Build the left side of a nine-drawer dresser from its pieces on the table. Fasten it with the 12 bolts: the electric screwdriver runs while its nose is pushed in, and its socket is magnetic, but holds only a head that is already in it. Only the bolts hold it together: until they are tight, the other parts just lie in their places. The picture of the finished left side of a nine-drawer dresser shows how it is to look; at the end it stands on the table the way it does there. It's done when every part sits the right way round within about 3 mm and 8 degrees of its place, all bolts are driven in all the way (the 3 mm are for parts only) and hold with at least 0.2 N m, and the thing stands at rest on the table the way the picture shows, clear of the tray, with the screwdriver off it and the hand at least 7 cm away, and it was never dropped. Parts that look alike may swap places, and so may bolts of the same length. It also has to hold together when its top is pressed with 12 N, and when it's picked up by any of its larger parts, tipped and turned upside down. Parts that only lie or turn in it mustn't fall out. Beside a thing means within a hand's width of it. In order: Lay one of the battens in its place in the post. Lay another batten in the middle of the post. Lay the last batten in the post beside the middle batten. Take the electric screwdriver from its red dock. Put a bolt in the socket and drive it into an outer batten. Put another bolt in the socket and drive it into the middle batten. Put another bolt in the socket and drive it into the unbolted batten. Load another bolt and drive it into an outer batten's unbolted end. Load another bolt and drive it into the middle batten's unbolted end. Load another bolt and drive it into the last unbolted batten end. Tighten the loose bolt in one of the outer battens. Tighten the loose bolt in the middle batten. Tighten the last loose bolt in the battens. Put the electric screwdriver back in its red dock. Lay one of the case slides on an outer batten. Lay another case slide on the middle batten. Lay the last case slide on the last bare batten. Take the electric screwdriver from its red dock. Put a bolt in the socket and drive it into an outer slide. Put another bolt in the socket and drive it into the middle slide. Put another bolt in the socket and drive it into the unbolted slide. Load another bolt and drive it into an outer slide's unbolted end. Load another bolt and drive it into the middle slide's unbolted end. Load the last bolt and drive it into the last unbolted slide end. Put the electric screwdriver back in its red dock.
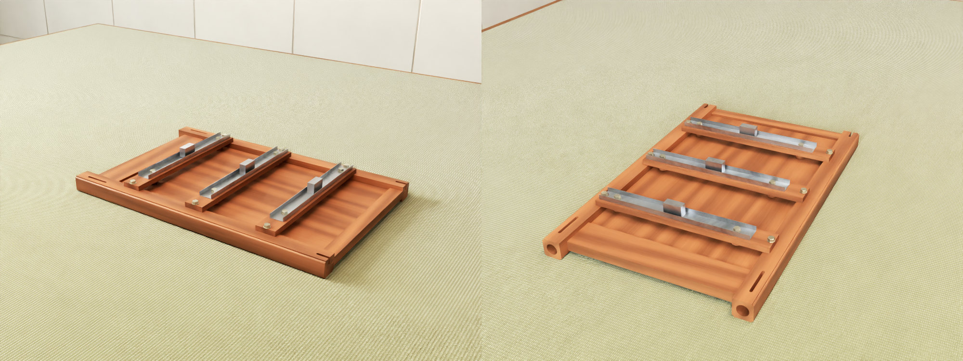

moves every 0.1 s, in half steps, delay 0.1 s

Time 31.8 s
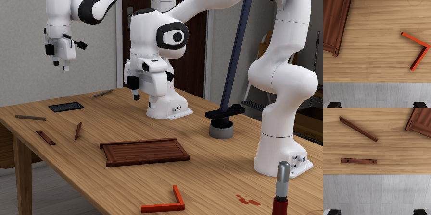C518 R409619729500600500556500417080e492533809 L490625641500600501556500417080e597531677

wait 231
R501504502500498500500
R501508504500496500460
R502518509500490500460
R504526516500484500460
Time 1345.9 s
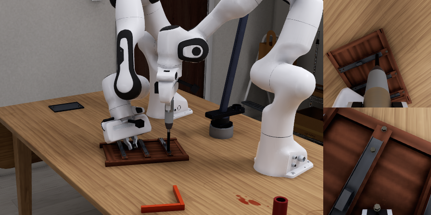C518 R479691705533586460423500437002e478552775 L512647697502600500481500402032e612534696

L500498500
R500504500
R500506500 L499496502
L499492502
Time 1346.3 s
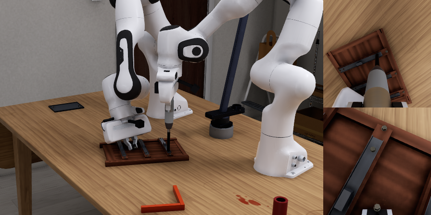C518 R479691705533586460423500437002e477552775 L512647697502600500481500402032e613534696

L500488500
L500484500
L500480500
L500476500
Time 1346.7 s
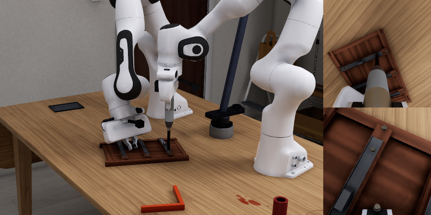C518 R479692705533586460423500437002e477552775 L512644697502600500481500402032e615534696

L498476499
R500502500 L498480501
R496494499498500499500 L494482500
R492482498497502497500 L488482498500496500500
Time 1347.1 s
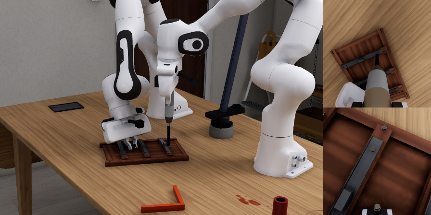C518 R479691705533586460423500437002e477552776 L512640697501600500481500402032e617535697

R483470493492502493500 L473478494500490500500
R474462490486502492500 L455470489500486500500
R462464487481502486500 L438464486500480500500
R455466482478502483500 L424464488500476500500
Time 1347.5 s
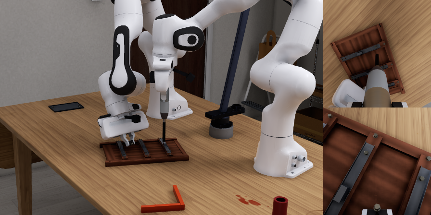C518 R475685704536581453422499438002e477549781 L505635695502600500489500401032e611534695

R447472480475502480500 L414468487500472500500
R442476476471504479500 L408474485502472501500
R440480476470504476500 L405478482501470502500
R440480476470504476500 L407476483501470502500
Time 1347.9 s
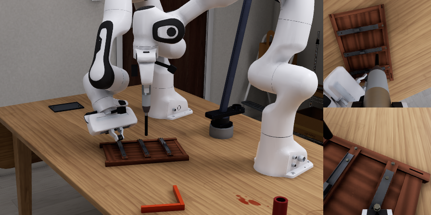C518 R464679699545564439420499440002e469550785 L486628692502600500510500401032e594532684

R440478476471504479500 L406472485502472501500
R442476478471504479500 L406468485502472501500
R442474478470504476500 L408468485502472501500
R444476479471504477500 L410468486502472501500
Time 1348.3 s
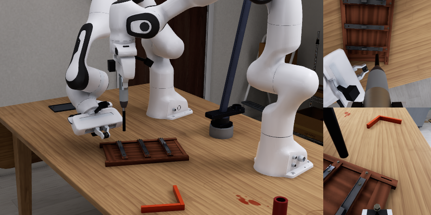C518 R451674694552542426419499442002e459556787 L466622689502600501532500405032e577536667

R453478476475504480500 L414472487500474500500e426542449
R466482473477502485500 L419476486500476500500
R481488473483502489500 L434484491499480502500
R490492476488502490500 L452492492499484502500
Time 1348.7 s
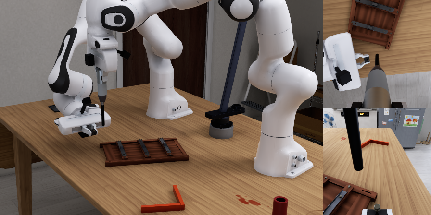C518 R442670688555522420418499443002e451563788 L448617685502600501550500413032e562545659

R499494481 L470498497501490502500
R502498488 L484502499
R504500493 L493500502500500500500
hold
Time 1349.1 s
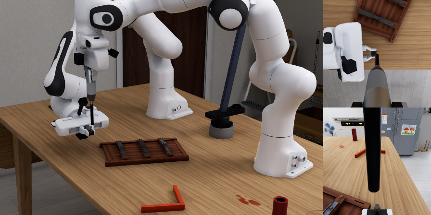C518 R442669685555517418417500444002e450564787 L442617685502600501555500417032e558548658

hold
R500500500
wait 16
L500502500
L498508499
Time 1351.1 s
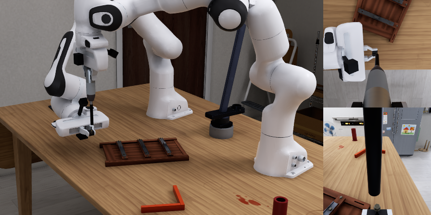C518 R442669684555517418417500444002e450564787 L442617685502600501555500417032e558548658

L498514499
L498516501
L498514501
L500512500
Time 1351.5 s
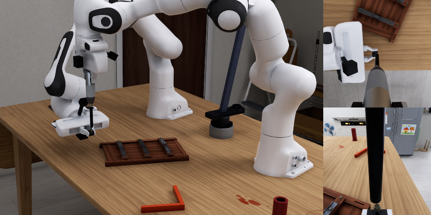C518 R442669684555517418417500444002e450564787 L442620685502600501555500417032e557549658

L501508498
L501506498
L501504498
L500502500500502500500
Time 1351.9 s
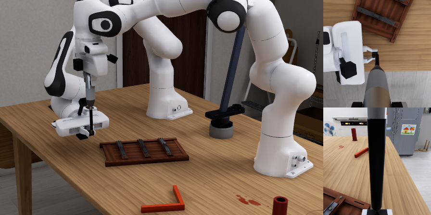C518 R442669685555517418417500444002e450564787 L442622685502600501555500417032e557549658

L500502500500516500500
L500502500500536500500
L500502500500564500500
L500500500500586500500
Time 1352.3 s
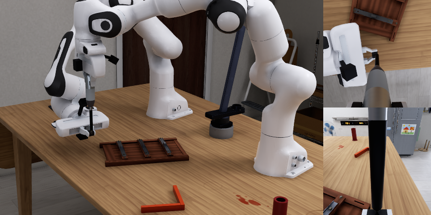C518 R442669684555517418417500444001e450564787 L442622685502600501538500407032e556550657

L500500500500598500500e496510478
L500500500500604500500
L500500500500606500500
L500498500500602500500
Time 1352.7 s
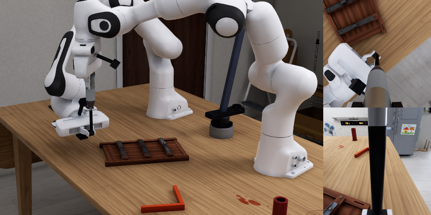C518 R442669684555517418417500444001e450564787 L442623685502600500464500407032e556552652

L500498500500586500500e496512478
L500498500502566501500
L500498500502536501500
L500498500
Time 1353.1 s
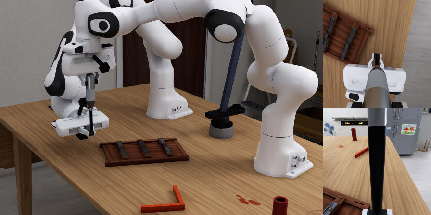C518 R442669684555517418417500444002e450564787 L442623684501600499418500443032e555554649

hold
hold
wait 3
L500498500500502500500
hold
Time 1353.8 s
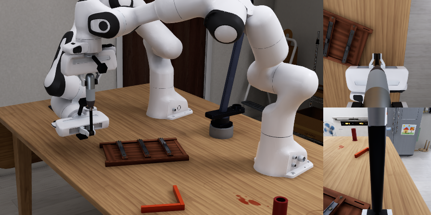C518 R442669684555517418417500444002e450564787 L442623684501600499417500444032e555554649

hold
hold
hold
hold
hold
hold
hold
hold
hold
hold
hold
L500496500
hold
hold
R500500500
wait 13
R500500500500500500514
R500502500500500500513
hold
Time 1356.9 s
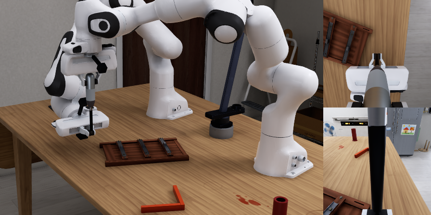C518 R442669684555517418417500444002e450564787 L442622684501600499417500444032e555554649

hold
hold
L500496500
L500490500
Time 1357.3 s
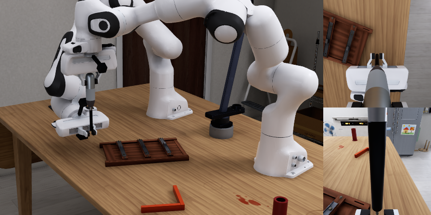C518 R442669684555517418417500444015e450564787 L442622684501600499417500444032e555554649

L499482502
L498476501
L500476500
L500482500
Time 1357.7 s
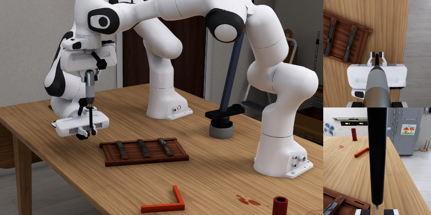C518 R442669684555517418417500444015e450564787 L442618685501600499417500444032e556553650

L500488500
hold
hold
hold
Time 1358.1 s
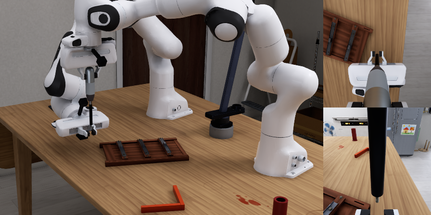C518 R442669684555517418417500444015e450564787 L442617685501600499417500444032e556553650

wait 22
R499498502 L507500504500498500500
R496498505 L516504509500494500500
R489498516 L530506519500490500500
R483498528501500502500 L543510530500484500500
R474496544505502504500 L559512541500480500500
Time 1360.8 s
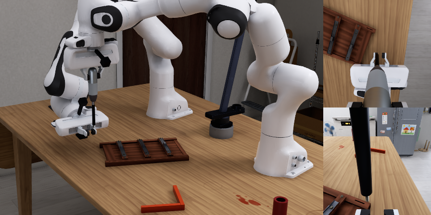C518 R441669687555517418417500444015e450563789 L447618688501600499420500440032e560549651

R470496558508502507500 L572514545500476500500
R467502576512500510500 L577512550500474500500e557458532
R463504589515502513496 L579508551501474498500
R459506594519502514500 L580506553501474498500
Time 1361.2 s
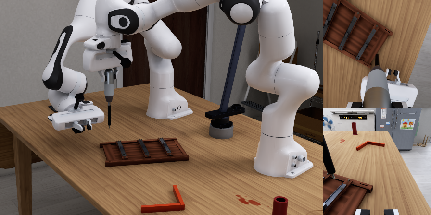C518 R434669701553526419416499445015e453557795 L462621698501600499433500426032e572540658

R460504590519502514500 L578502555500474500500
R466504578517502513500 L568504545499476498500
R473502563516502511500 L553504533499480498500
R477502556514500510500 L546502528500484500500
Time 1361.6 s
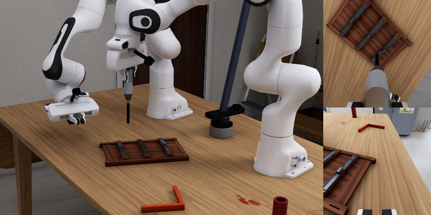C518 R427669719547541422415497447011e458550800 L477623708502600500448501414032e587533681

R474500567516500511500 L552498536499482502500
R467500584519502514500 L565506540498476501500
R460500592521502515500 L574518545498474501500
R460502592521502515500 L576528546500476500500
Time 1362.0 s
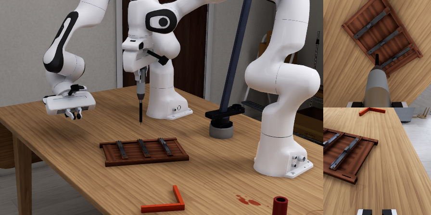C518 R420669735542554427415496448011e462546805 L490625716501600500462500407032e604535702

R461504595520502516500 L568538539501478498500e557516540
R458504598522502517500 L557544534499482498500
R458506600523502515500 L542544527498486499500
R456504598523504515500 L527536521500492500500
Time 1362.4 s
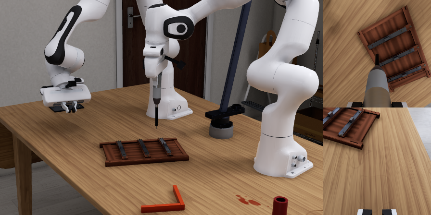C518 R411670755534569436414494449011e466542810 L503633724502600500478500403032e613538708

R458504598522504517500 L514526510500496500500
R461502597520502516500 L505514506
R461504595521502515500 L499506502
R461504595523502515500
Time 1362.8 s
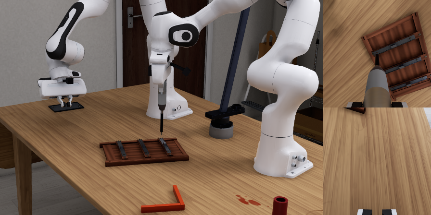C518 R403671776524581446414492450011e468540814 L506639726501600500481500402032e612538708

R459504596523502515500
R454506597522502517500
R457512596522502517500
R461516595523504515500
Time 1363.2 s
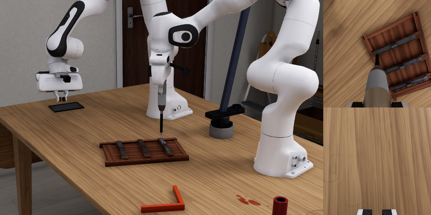C518 R394672797513590459414490449011e468540817 L506639726501600500480500402032e612538708

R461518595523504515500
R459520596522502517500
R457526596522502517500
R455530595523504515500
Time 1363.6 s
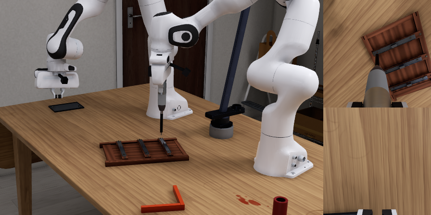C518 R385676817502596473415488450011e463543819 L506639726501600500480500402032e612538708

R457532589521502515500
R463534583519502514500
R471532569516502511500
R478528554512502508500
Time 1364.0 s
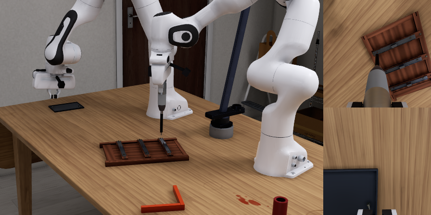C518 R377682835492599487415487449011e454549820 L506639726501600500480500402032e612538708

R485522535508502507500
R493516517
R496510507503500503500
hold
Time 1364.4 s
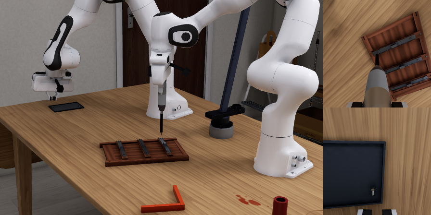C518 R374686842489599492415486449011e451552821 L506639726501600500480500402032e612538708

hold
hold
hold
hold
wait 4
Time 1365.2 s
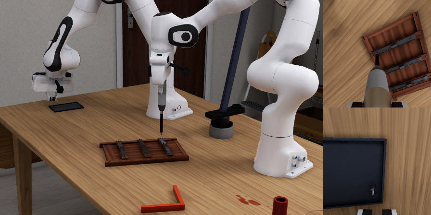C518 R374687842488599492415486449011e451552821 L506639726501600500480500402032e612538708

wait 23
R502500501500500500489
R502500499501496498500 L500500500
R501500496503490497500 L500504500
R500502492506480495500 L500508500
R503504490507472492500 L500510500
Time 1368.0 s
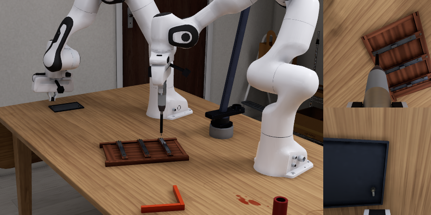C518 R374687841491599494419489442000e451552820 L506640726501600500480500402032e612538708

R503504489507466490500 L500510500
R501502490509466492500 L500510500
R500506492508470494500 L499508502
R500510492506476493500 L499506502
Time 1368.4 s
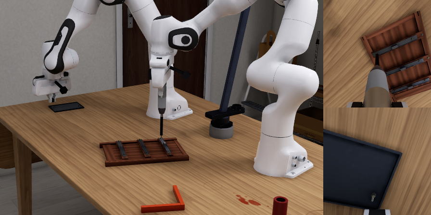C518 R375688839498600498435497424000e450553817 L506642726501600500480500402032e610538708

R502516494504486495500
R501520498
R502520501
R499512502
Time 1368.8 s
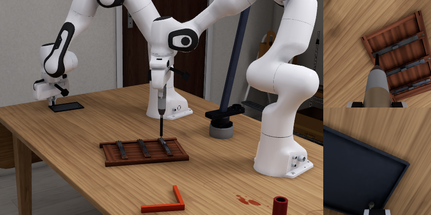C518 R375692839501600500440500420000e448555817 L506643726501600500480500402032e610538708

R500506500
R500504500
R500504500
R500504500
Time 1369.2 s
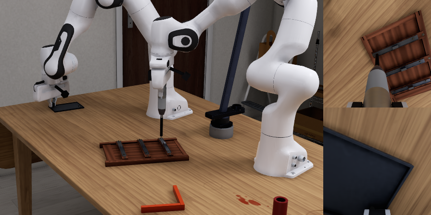C518 R375693839500600500440500420000e447556817 L506643726501600500480500402032e610538708

hold
R502502501
R504502499
R508502500
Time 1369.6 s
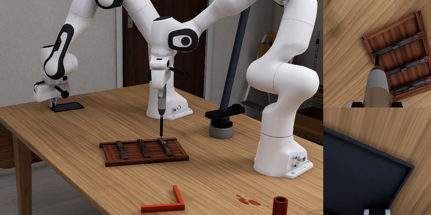C518 R375693839500600500440500420000e447556817 L506643726501600500480500402032e610538708

R510502501
R510502503
R509502505
R509502505
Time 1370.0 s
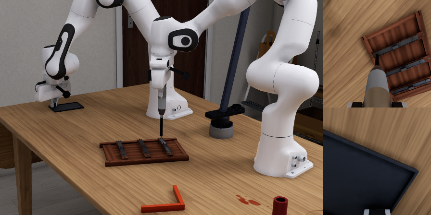C518 R377693839500600500440500420000e448555817 L506643726501600500480500402032e610538708

R510502503
R511502503
R511502503
R511502503
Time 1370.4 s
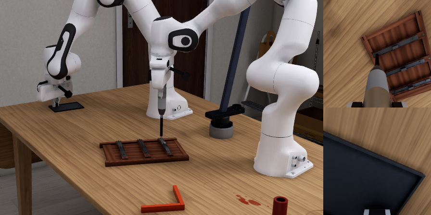C518 R379693840500600500440500420000e448554818 L506643726501600500480500402032e610538708

R510502503
R509502505
R509502505
R510504503
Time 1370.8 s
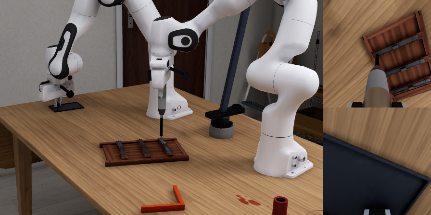C518 R381693841500600500440500420000e449554818 L506643726501600500480500402032e610538708

R508502502
R506502502
R504498501
R502494501
